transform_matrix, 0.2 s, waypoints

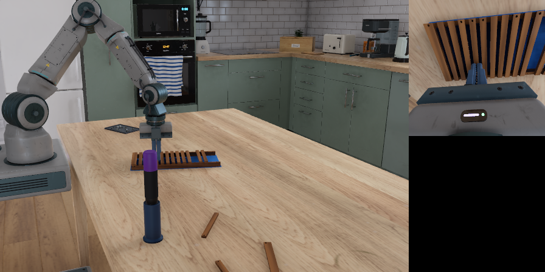R 468 -81 35, 0 1 -100, 96 -28 0, 2. Base. Camera 53 -1487 513, 38 89 -27, 92 -39 0
matrix: 0.280 0.960 0.000 0.468 0.960 -0.280 0.007 -0.081 0.006 -0.002 -1.000 0.035; gripper: 0.002
base: 0.000 0.000 0.000

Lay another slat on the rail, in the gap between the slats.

matrix: 0.280 0.960 -0.001 0.468 0.960 -0.280 0.006 -0.082 0.006 -0.002 -1.000 0.034; gripper: 0.006
